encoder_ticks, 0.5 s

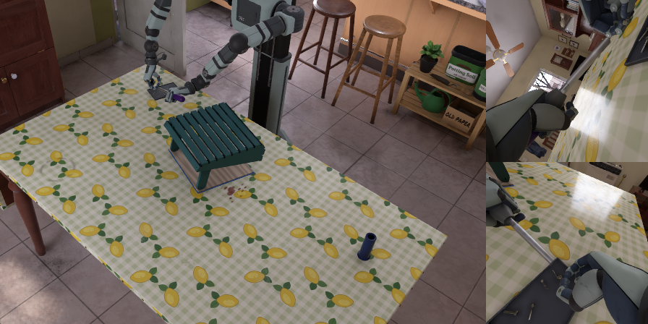R joints 108 15 -6 87 -24 -4 6, 525 -221 38, -28 45 -85, 93 -8 -35, 0, tips 14 35 90, 16 45 92, 6 38 53, -8 36 47. L joints 87 -10 31 75 4 62 -45, 597 -67 51, 64 -2 -77, -69 42 -59, 0, tips 29 -52 87, 16 -30 59, 5 -29 58, -8 -26 55. Torso joints 747. Base. Camera 1823 1338 1449, -58 -44 -69, -65 75 7
3276,2223,1985,3043,1775,2002,2115,0,14,35,90,16,45,92,6,38,53,-8,36,47,3034,1929,2403,2902,2092,2757,1541,0,29,-52,87,16,-30,59,5,-29,58,-8,-26,55,747,0,0,2048

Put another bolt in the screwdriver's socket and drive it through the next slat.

3276,2224,1985,3043,1775,2003,2114,0,19,50,80,19,30,81,5,37,53,-8,36,47,2986,1917,2413,2868,2075,2749,1564,0,29,-54,86,18,-38,47,5,-38,50,-8,-35,44,747,0,0,2048
